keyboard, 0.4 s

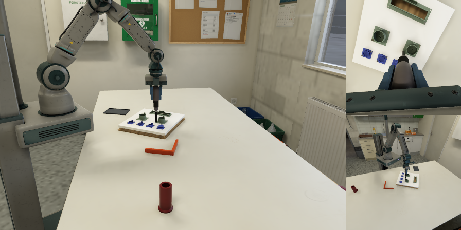R -84 390 1340, 0 100 1, 99 0 10, 34. Base. Camera 569, 1 34 94, 100 -2 0

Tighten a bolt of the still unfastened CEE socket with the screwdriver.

> x10
